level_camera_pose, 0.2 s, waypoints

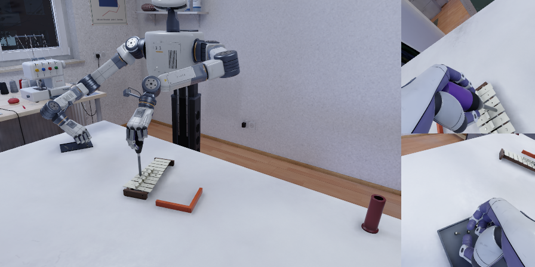R -588 602 1343, 11 95 29, 94 0 -35, 2, tips 17 35 106, 18 59 108, 6 44 74, -10 40 66, -21 39 59. L -232 447 981, 1 100 1, 36 -1 93, 27, tips 15 -23 124, 24 -65 125, 6 -65 125, -10 -44 56, -22 -42 51. Base. Camera 617, 0 38 93, 100 -1 0
R353651586511595529594500465002t500500500i500500500m500500500r500500500l500500500 L442612495501600501536499593027t500500500i500500500m500500500r500500500l500500500 B500500500

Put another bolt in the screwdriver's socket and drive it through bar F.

R353650586l500499499 L443612495501600501536499593012t503465486i498515495m499514494l500500501
